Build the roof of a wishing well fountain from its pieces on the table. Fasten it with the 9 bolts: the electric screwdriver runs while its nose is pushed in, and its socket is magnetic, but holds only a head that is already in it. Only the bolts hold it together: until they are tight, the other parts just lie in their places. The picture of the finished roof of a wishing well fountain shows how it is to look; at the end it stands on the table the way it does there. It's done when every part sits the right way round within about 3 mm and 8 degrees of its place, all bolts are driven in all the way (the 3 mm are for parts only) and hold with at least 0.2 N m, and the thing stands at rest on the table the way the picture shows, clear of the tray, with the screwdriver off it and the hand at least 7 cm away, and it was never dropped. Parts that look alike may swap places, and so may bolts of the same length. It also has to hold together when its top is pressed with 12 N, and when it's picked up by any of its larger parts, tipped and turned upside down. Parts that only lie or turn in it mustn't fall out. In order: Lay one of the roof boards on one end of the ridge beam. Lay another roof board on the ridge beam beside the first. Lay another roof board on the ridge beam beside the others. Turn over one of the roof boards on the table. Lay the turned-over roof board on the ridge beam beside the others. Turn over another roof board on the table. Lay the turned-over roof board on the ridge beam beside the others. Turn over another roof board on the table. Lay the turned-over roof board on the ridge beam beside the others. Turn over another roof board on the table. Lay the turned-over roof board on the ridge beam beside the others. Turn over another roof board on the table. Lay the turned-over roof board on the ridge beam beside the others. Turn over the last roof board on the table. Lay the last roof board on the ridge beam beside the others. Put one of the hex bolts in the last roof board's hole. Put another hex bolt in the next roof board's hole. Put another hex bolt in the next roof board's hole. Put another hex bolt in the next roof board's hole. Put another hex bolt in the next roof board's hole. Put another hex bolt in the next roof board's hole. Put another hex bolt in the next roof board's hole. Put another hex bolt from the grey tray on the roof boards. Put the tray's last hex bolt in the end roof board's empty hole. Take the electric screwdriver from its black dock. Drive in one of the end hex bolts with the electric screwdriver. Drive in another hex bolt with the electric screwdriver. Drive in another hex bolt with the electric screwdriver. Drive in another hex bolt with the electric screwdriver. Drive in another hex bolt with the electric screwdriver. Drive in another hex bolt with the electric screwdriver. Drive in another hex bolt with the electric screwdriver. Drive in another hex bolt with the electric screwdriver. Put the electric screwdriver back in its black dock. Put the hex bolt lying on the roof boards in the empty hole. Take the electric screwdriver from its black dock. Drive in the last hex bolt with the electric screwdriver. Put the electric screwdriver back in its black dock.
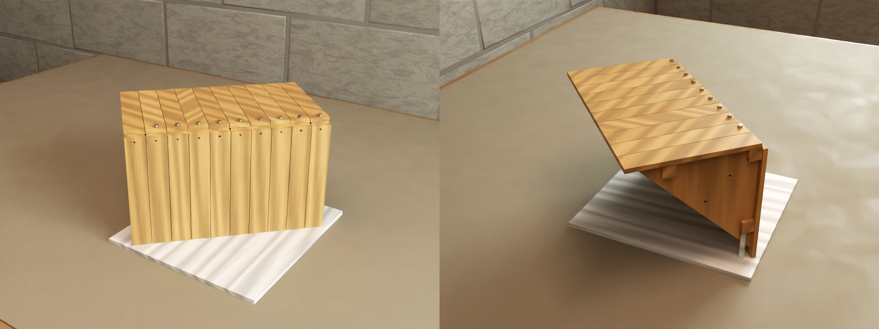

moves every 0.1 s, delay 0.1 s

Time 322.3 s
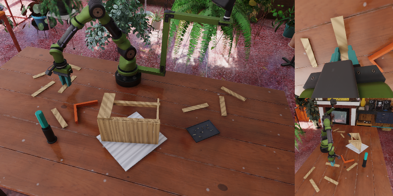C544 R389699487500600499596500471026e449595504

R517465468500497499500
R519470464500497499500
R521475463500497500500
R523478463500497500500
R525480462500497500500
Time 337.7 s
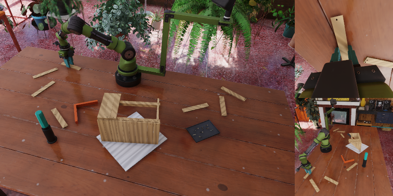C544 R371717555500600500460500408026e416618505

R501459492500482500500
R502456483500475500500
R504460473500468500500
R505467463500464499500
R505475456500463499500
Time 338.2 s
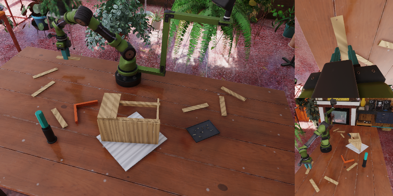C544 R373695546499600500504500400026e432604504

R504481453500462499500
R505484451500462500500
R506486450499463500500
R507487450499463499500
R508487451500462499500
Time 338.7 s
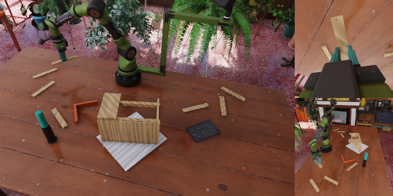C544 R378686520500600499569500427026e448596503

R509487451500462500500
R511488452499463500500
R513488453499463499500
R516488454500463499500
R518489454500463500500
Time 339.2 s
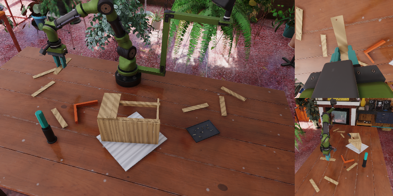C544 R386678492501600500600499498026e457592505

R520490455500462500500
R523491457500462499500
R524492457499463499500
R526493457499463500500
R527493457500462500500
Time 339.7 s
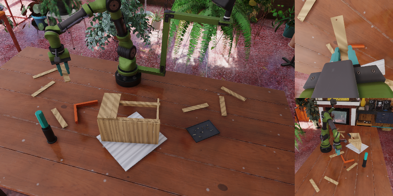C544 R399674471501600500581500558026e463591506

R528494457500462499500
R530495459500463499500
R532495462499463500500
R533495465499463500500
R535496467500462499500
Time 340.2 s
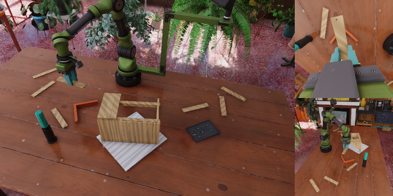C544 R416671450501600500523500597026e467591505

R539497469500462499500
R542497472499463500500
R544498475499463500500
R545499477500462500500
R546500478500462499500
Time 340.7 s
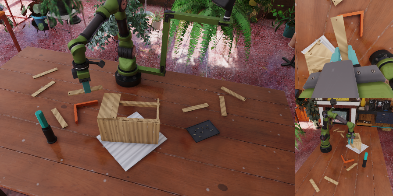C544 R439669436501600500453501588026e470590504

R546501479500463499500
R546501480500463500500
R546502481500464500500
R544502482499466499500
R540503483499469499500
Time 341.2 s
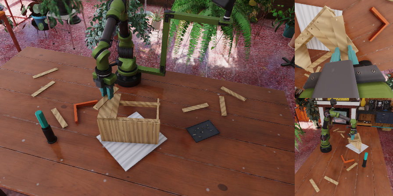C544 R465670426501600501407501537026e473591500

R531506487500476500500
R520509492500484500500
R510509497500492500500
R503505499500497500500
R500501500
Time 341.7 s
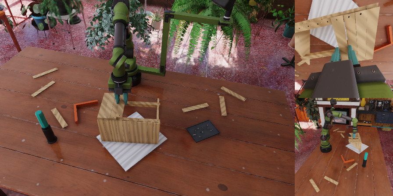C544 R477673422501600501400501505026e475593496

hold
hold
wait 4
R500501500
R499504500
R499506500
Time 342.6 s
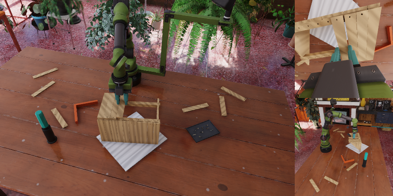C544 R477674422501600501400501505026e475593496

R499506500
R499505500
R498502501
R498500501
hold
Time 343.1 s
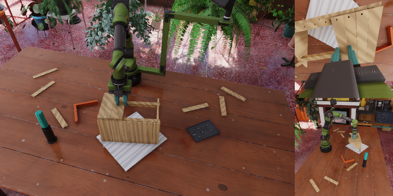C544 R476676422501600501400501505026e475593495

hold
hold
hold
R499500500499500500514
R499500500499500500505
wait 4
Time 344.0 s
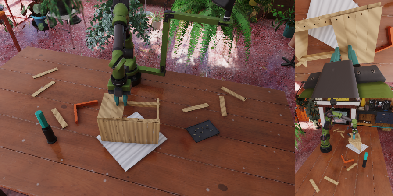C544 R476676422502600500400502505026e474593496

hold
hold
R501498500500500501507
R501492500
R500486499500500500513
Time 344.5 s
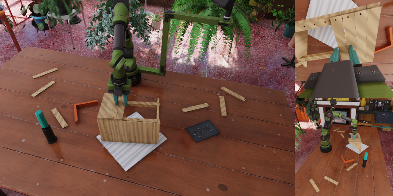C544 R476674422500600500400501505035e475593496

R499483500
R499485500
R500491500
hold
hold
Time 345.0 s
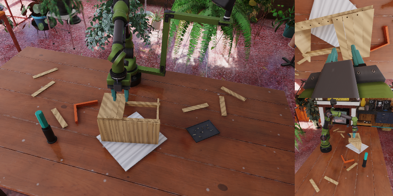C544 R476668422501600500400501505044e475592498

hold
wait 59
R497496501500499500500
R490489503500498500500
R478488507500496500500
R465493511500493500500
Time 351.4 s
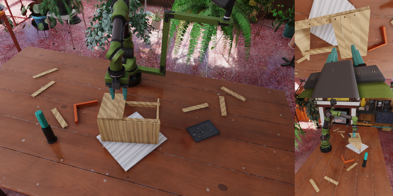C544 R469665424501600500400501500044e474591499

R457501513501491500500
R453506514501490500500
R452509514500490500500
R452510515500490500500
R452512515500490500500
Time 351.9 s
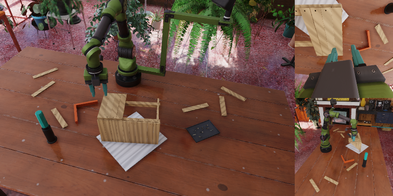C544 R446668429501600500401501484044e469591501

R452514513500490500500
R453516512500490501500
R454517512500490501500
R456519512500490500500
R457521512500490500500
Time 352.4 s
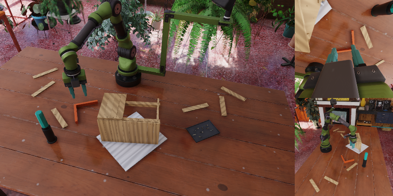C544 R420677435502600500406501465044e461594496

R457523512500490501500
R458525512500491501500
R459526512500491500500
R459526512500490500500
R459526511499490501500
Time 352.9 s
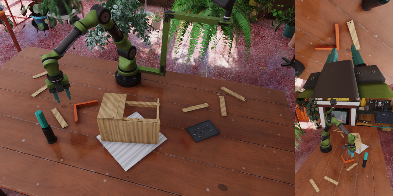C544 R395692441501600500415501447044e447601489

R462526510499491501500
R466526509500492500500
R471526508500493500500
R479524506500495501500
R489522504
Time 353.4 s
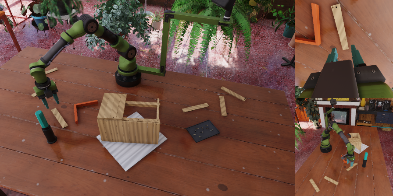C544 R380705444501600500422501437044e434611486

R496516502500499500500
hold
R499501500
hold
R500500500
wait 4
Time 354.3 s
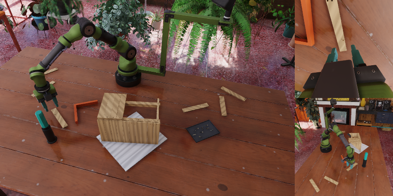C544 R378709444501600500423501436044e432613485

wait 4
R500500500500500500497
R498505505
R495512511500500500494
R493517516
R493519517
R495517512
R498515505
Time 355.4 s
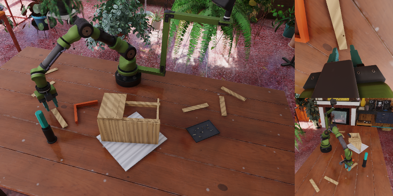C544 R375716451501600500423501436038e428615487

R500509501
hold
hold
R500500500500500501487
hold
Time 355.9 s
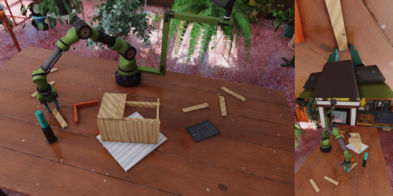C544 R375719452501600500423501436038e428616486

hold
hold
hold
hold
hold
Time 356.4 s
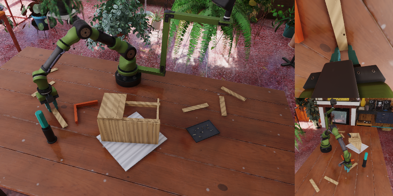C544 R375719452500600500423500436027e428616486

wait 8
R500498500
R500487500502500502500
R499473501507499505500
R496460503514498511500
R492452505521497516500
R487451507526496521500
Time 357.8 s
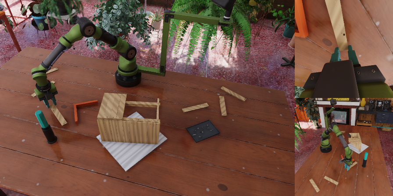C544 R374706452488598514424500435027e438610482

R483454510528494525500
R481458511529493526500
R481462511529494527500
R480468510528493528500
R479473511528492528500
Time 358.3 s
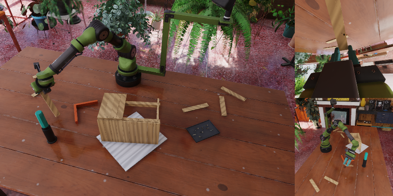C544 R364684457443564551432498426027e454613469

R479479512527492529500
R481486511525492529500
R491499505522493525500
R503509496517494520500
R515513487509496512500
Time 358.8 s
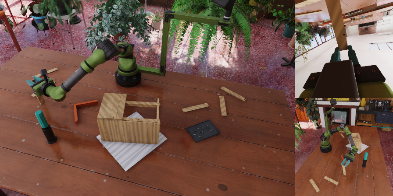C544 R356677462417502556444500417027e463633453

R525513481
R530512479497500495500
R531515479492501487500
R531520480485501479500
R531524480480501473500
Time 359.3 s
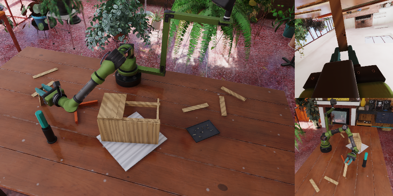C544 R371684452416508554445500416027e471628454

R528526482478500469500
R524528484478500467500
R521531486477500467500
R518533487477500467500
R515535489477500467500
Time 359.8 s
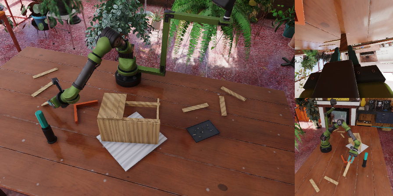C544 R385699443441571539446500416027e459611469

R513535490477500468500
R510533492478501470500
R506530494480501473500
R503524496484500479500
R501516498488500485511
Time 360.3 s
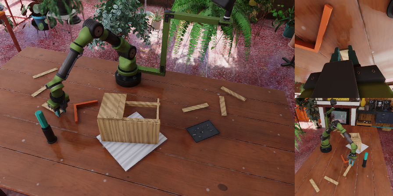C544 R391716439490599508445501416027e437612481

R500508499493500492500
R499502500497500497500
hold
hold
hold
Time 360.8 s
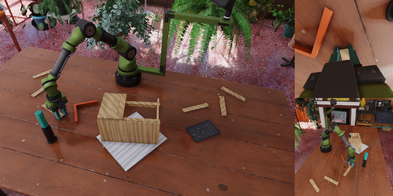C544 R391719439501600500446500416038e433614484

R500499501
R497490502
R493481505500500500503
R483480511
R475483517
